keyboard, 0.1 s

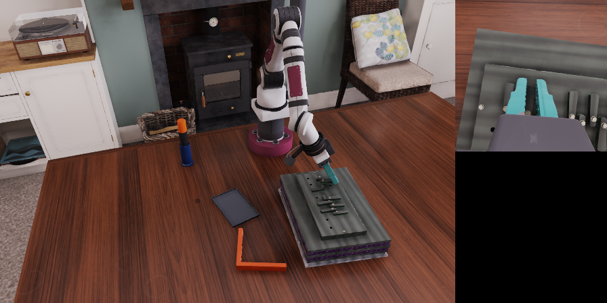R 278 730 845, 46 88 8, 16 0 -99, 11. Camera 1604, -3 59 81, 100 5 0

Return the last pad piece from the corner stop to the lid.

> x3
